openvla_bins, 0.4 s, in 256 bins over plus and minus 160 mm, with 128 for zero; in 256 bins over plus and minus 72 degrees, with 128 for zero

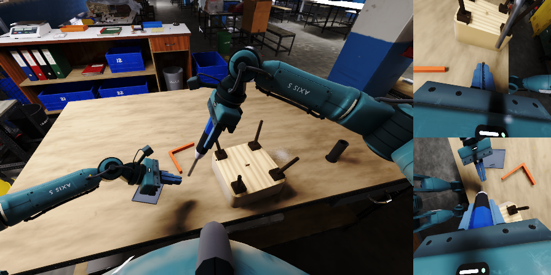R 3 4 465, -36 73 58, -15 -66 74, 31. L -100 146 586, 81 27 51, 28 60 -75, 2. Base. Head 2 43. Camera 612, 0 -73 -68

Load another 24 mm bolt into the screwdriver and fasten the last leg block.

128 128 128 128 128 128 1 142 128 120 137 137 123 13 128 128 128 128 128
